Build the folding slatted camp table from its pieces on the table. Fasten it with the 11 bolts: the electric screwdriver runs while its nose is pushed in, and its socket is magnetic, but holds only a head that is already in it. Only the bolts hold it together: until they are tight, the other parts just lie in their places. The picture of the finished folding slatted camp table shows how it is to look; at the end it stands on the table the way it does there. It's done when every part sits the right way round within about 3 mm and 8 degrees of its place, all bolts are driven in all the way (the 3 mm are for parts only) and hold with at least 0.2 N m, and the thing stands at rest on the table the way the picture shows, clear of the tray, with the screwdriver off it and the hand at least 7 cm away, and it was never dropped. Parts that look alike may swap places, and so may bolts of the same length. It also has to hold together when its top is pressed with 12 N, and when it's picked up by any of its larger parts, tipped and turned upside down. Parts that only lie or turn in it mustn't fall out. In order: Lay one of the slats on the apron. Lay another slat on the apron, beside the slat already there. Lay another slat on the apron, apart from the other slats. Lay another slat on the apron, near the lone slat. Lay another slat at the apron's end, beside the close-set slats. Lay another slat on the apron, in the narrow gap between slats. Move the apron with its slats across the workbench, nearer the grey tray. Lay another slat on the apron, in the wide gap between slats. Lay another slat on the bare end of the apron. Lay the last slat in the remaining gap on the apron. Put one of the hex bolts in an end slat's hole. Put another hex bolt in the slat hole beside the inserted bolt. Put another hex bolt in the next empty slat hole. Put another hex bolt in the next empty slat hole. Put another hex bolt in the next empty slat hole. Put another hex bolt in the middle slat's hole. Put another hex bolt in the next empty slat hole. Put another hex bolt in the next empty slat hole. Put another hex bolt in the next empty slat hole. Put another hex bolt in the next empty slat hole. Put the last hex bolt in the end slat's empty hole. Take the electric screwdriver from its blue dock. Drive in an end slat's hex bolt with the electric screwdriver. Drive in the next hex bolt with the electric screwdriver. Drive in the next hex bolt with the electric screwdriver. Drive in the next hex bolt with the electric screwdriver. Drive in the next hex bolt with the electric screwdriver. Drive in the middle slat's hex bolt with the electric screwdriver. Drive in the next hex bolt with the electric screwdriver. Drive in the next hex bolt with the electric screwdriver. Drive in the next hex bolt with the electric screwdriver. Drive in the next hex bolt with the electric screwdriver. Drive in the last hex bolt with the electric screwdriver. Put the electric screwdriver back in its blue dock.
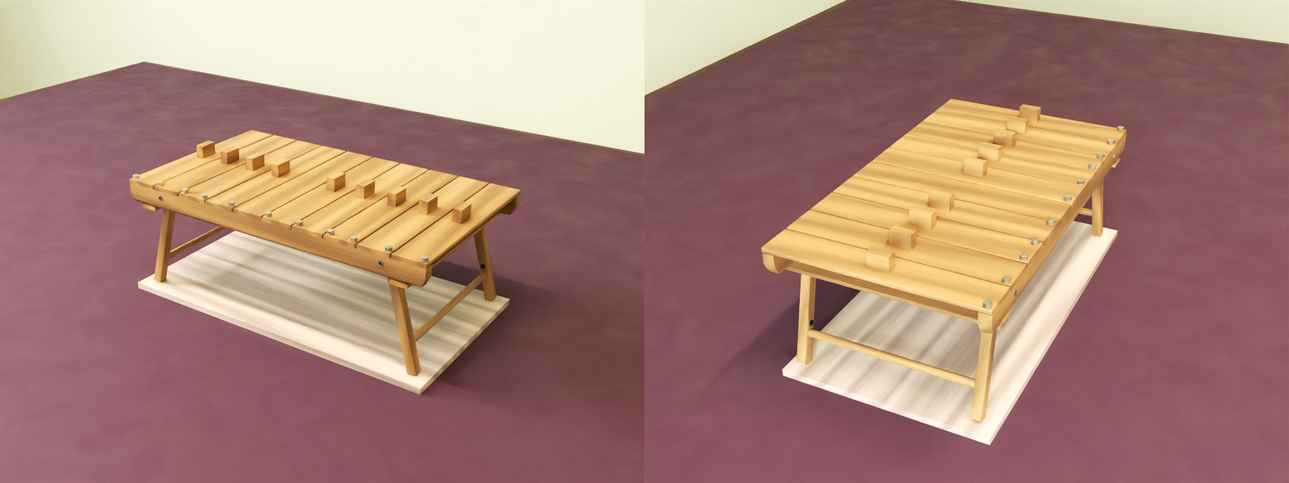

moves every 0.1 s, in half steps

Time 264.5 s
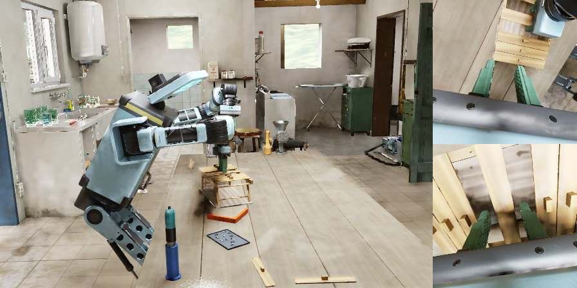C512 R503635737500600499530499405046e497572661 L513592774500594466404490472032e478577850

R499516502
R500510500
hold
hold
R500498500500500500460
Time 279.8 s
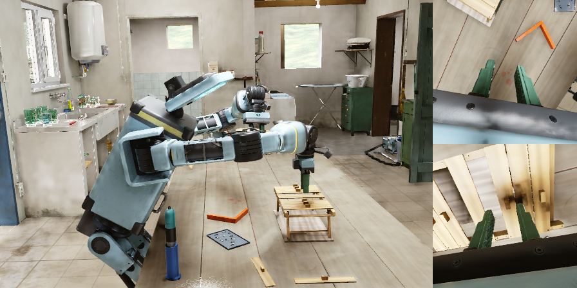C512 R580625627500600499500499400035e522570576 L542592699500594466404490473032e507577775

hold
hold
hold
hold
hold
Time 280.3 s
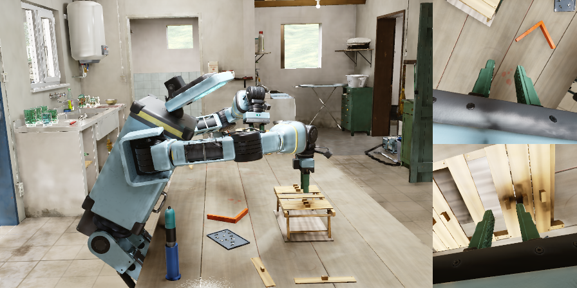C512 R580625627500600499500499400035e522570576 L542592699500594466404490473032e507577775

hold
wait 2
R500500496500502500500
R499500484500506500500
R498500468500516500500
R496500443500528500500
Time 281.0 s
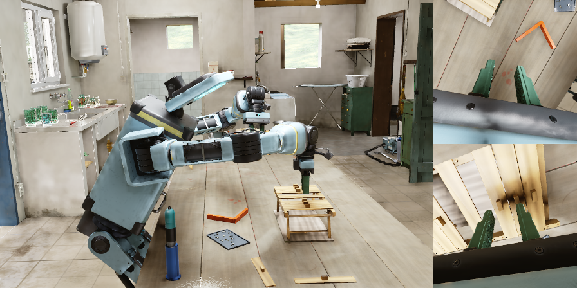C512 R579625622500600499491499400035e521570573 L542592699500594466404490473032e507577775

R498500421500536500500
R500500404500544500500
R499498397500548500500
R498496394500550500500
R498498394500550500500
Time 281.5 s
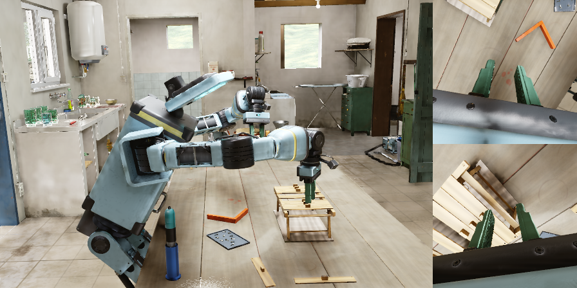C512 R578625595500600499449499414035e514570555 L542592699500594466404490473032e507577775

R497500396500550500500
R496504398500548500500
R495508395500548500500e468500456
R495516395499548502500 Le500500500
R499526402500548500500e474510467
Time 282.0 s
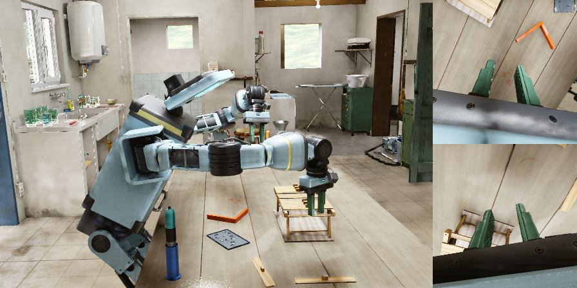C512 R577628566499600499416499446035e505571542 L542593699500594466404490473032e506576775

R495544404499546502500 Le504508497
R500538409499544497500
R493560408499542502500e484522479
R497554410500542500500 Le500498500
R497554414500540500500e491526491
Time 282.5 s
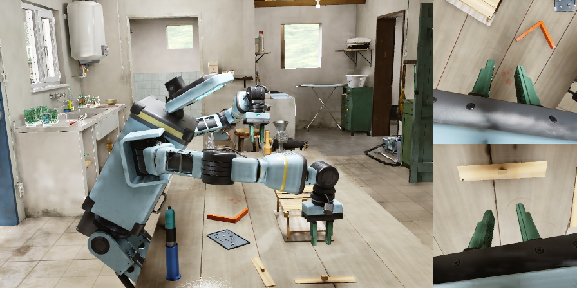C512 R576641541499600499401499485035e500576536 L542591699500594466404490473032e507578775

R499550428499534497500
R495558446499524502500
R501538474500512500500
R501526494
R500512500
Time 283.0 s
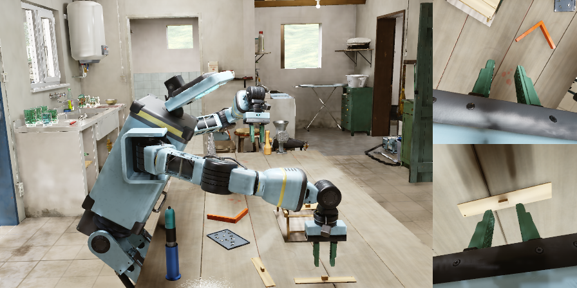C512 R575652531499600500400499501035e500583536 L542592699500594466404490473032e507577775

hold
hold
hold
R500500500
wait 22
R500504500500500500503
R502512501
R504522502500500500497
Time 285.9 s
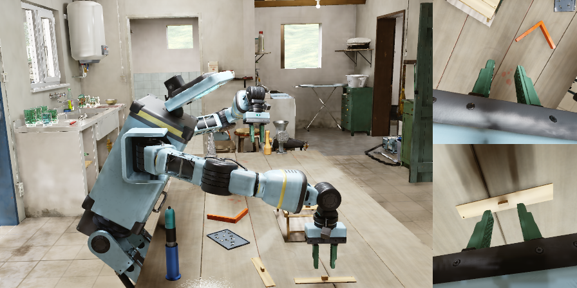C512 R575654531499600499400499500038e500584536 L542592699500594466404490473032e507577775

R505532504500498500500
R502536505
R501530503
R503522499
R503518499
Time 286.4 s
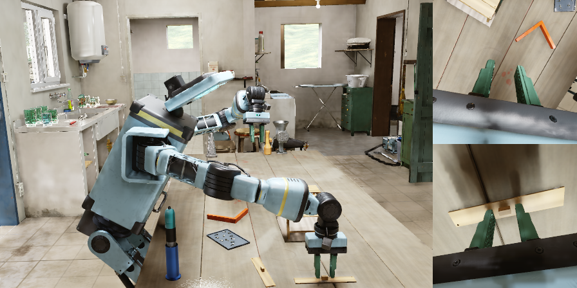C512 R576662532499600500400499500032e502588538 L542592699500594466404490473032e507577775

R501512498
R498506499
hold
hold
R501500498500500500468
